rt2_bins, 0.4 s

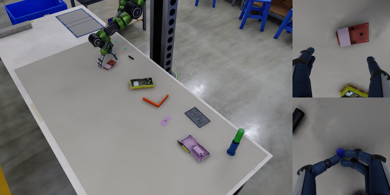R 488 -18 772, 4 -2 -100, -81 58 -5, 3, tips 0 -11 130, 12 14 132, -12 5 129. L 599 221 846, 0 1 -100, -100 0 0, 126, tips 0 75 145, 12 -74 147, -12 -74 147. Base. Camera 1226 1579 1995, -41 -56 -73, -81 59 0

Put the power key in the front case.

0 129 128 137 128 128 128 255 128 128 128 128 128 128 128 128 128 134 128 127 128 121 128 0 128 126 128 128 131 128 128 131 128 128 128 128
